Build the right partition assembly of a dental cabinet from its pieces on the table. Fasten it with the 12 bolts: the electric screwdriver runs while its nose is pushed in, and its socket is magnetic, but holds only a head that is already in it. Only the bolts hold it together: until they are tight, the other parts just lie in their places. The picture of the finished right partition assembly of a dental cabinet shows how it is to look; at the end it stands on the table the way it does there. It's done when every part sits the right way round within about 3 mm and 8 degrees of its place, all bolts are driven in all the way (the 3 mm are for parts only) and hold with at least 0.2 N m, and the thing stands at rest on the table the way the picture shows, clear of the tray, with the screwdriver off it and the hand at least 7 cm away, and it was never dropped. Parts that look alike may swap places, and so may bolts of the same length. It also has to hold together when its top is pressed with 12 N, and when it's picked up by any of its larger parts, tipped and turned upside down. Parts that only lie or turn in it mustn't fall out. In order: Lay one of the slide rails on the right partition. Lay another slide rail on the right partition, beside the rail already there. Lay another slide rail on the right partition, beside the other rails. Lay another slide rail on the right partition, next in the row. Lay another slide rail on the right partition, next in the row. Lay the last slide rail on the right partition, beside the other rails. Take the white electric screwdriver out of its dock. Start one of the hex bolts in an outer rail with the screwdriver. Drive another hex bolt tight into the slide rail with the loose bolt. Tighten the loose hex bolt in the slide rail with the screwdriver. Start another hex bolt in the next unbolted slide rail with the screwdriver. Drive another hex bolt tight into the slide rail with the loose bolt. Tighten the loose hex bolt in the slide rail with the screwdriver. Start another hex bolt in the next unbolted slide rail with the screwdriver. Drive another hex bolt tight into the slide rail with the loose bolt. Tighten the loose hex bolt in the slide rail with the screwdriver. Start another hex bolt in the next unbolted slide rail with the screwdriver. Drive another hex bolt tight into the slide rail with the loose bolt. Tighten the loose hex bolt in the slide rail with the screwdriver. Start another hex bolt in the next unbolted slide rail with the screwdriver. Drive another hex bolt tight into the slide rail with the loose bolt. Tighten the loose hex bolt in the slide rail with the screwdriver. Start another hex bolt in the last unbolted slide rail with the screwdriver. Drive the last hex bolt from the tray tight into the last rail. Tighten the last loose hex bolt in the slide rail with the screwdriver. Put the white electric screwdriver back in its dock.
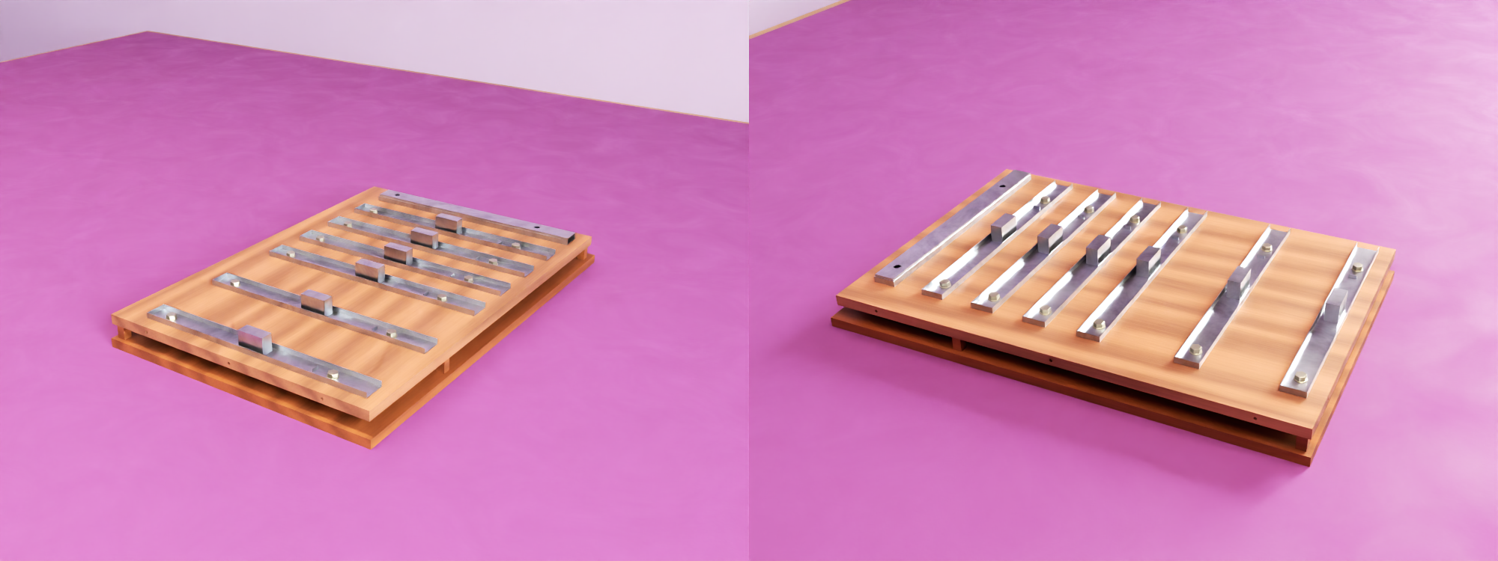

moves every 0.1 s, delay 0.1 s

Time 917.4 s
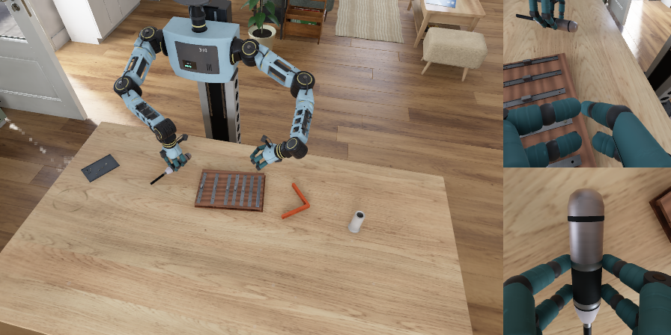C551 R419777482502600501575499433025t518479631i519521630m481521630r481479630e367718539 L502760476425559530537500593000t501500632i519487605m481487606r481513606e556709534

R501519503m501469485r501532484
R501522503m501469485r501532484
R500519502m501469485r501532484
R500513502m501469485r501532484
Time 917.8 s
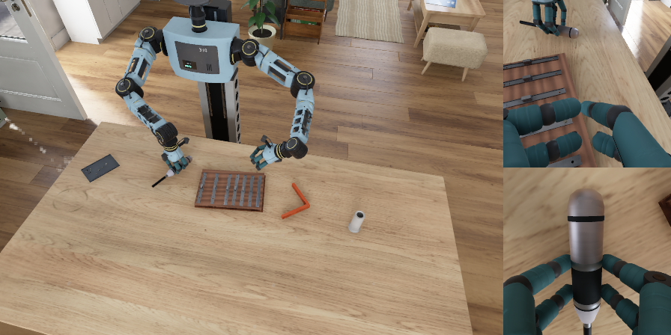C551 R419783482502600501574499433025t518479631i519521630m481521630r481479630e368720540 L502760476425559530537500593000t501500632i519487605m481487606r481513606e556709534

R499509502m501469485r501532484
R499506502m501469485r501532484
R499504501m501469485r501532484
Rm501469485r501532484
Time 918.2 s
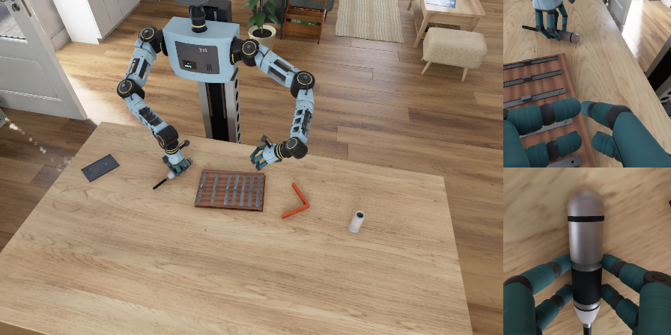C551 R419787483502600501575499433025t518479631i519521630m481521630r481479630e369722540 L502760476425559530537500593000t501500632i519487605m481487606r481513606e556709534

Rm501469485r501532484
Rm501469485r501532484
Rm501469485r501532484
Rm501469485r501532484
Rm501469485r501532484
Rt500519493i501471486m501470486r501530485
R500502501t500510497i500485495m500485495r500515495
Rt500499500i500501500m500501500r500499500
Rt500498500i500502500m500502500r500498500
Rt500498500i500503500m500503500r500498500
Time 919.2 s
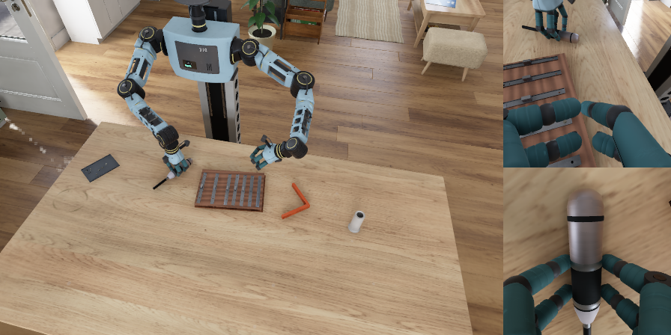C551 R419787483502600500575499433028t518477631i519522630m481522630r481477630e369722540 L502760476425559530537500593000t501500632i519487605m481487606r481513606e556709534

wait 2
Rt500498500i500502500m500502500r500498500
hold
Rt500498500
Ri500501500m500501500
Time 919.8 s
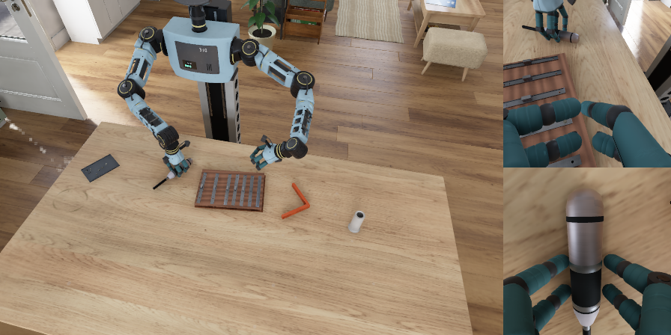C551 R419787483502600500575499433036t518473631i519525630m481525630r481474631e369722540 L502760476425559530537500593000t501500632i519487605m481487606r481513606e556709534

Ri500502500m500502500
Rr500499500
hold
Rt500499500
Ri500501501m500501501
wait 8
R498499501
R497499500499500501500
R497499500498500502500
hold
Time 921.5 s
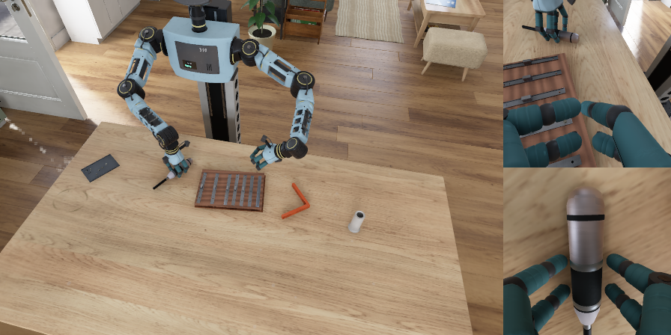C551 R419787482501600500575499433039t518472631i519528631m481528631r481473631e369722540 L502760476425559530537500593000t501500632i519487605m481487606r481513606e556709534

hold
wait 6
Rt500502500i500497500m500497500r500501501
Rt500505500i500495500m500494500r500504501
Ri500495500
